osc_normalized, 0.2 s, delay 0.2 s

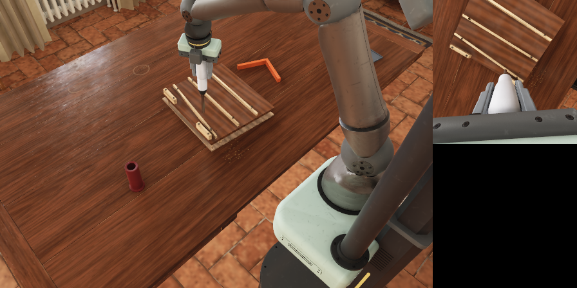R 542 78 255, 6 -10 -99, -87 -50 0, 34. Base. Camera -118 625 963, 47 -43 -77, -68 -74 0

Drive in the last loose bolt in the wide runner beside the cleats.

[-0.078, 0.014, -0.012, 0.000, 0.000, 0.000, 0.56, 0.000, 0.000, 0.000]
